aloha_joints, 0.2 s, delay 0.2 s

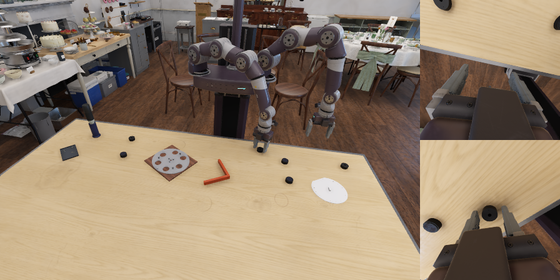R joints -60 71 17 64 0 28 92, 293 218 23, 0 0 -100, -52 -85 0, 52. L joints 63 43 24 101 -1 12 -59, 220 513 111, 0 1 -100, 5 -100 -1, 94. Torso joints 785. Base. Camera 1291 119 782, -79 -15 -59, -20 98 2
[1.103, 0.753, 0.413, 1.770, -0.011, 0.203, -1.034, 1.00, -1.049, 1.238, 0.302, 1.115, -0.001, 0.490, 1.608, 0.56, 0.785, 0.000, 0.000, 0.000]

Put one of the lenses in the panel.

[1.103, 0.753, 0.413, 1.770, -0.008, 0.203, -1.036, 1.00, -1.053, 1.236, 0.308, 1.120, -0.014, 0.471, 1.622, 0.29, 0.785, 0.000, 0.000, 0.000]
